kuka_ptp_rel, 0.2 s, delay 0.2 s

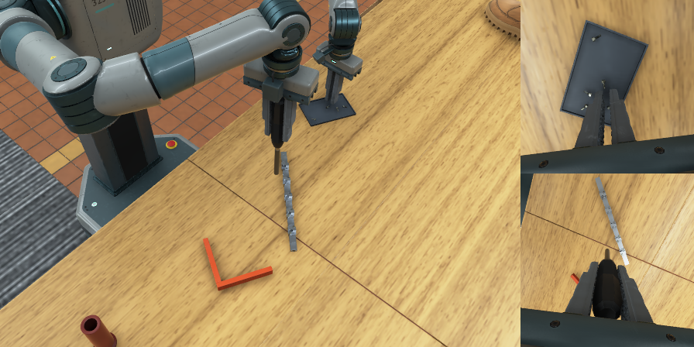R joints 105 15 -85 76 -78 101 -42, 663 -43 311, 0 1 -100, 97 25 0, 28. L joints 91 61 -106 110 -95 75 -43, 543 377 30, -1 0 -100, -100 3 1, 9. Torso joints 633. Base. Camera 1058 -569 1020, -39 47 -79, 76 65 0

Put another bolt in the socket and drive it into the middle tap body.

R: GRIP(19.5)
L: PTP_REL {A1 -0.41, A2 -0.69, A3 -0.03, A4 -0.23, A5 -0.24, A6 -0.32, A7 0.29}
L: GRIP(9.5)
